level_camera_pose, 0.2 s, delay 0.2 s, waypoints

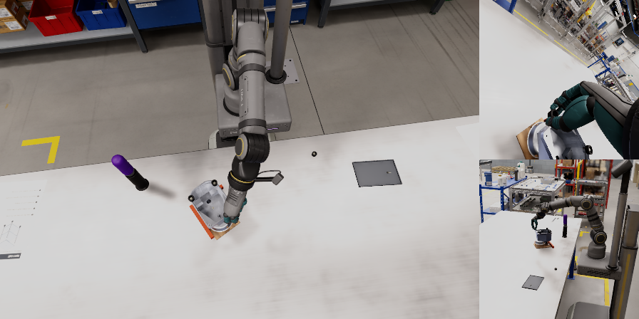R -38 698 193, 0 100 -1, -52 -1 -85, 12, tips 13 23 105, 20 47 105, 6 48 106. Base. Camera 870, -4 89 46, 100 4 0
R490675298500600499448499415012t500500500i500500500m500500500 B500500500

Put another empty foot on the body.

R489678304499600500448499414000t500505499i500498500m500497499 B500499500
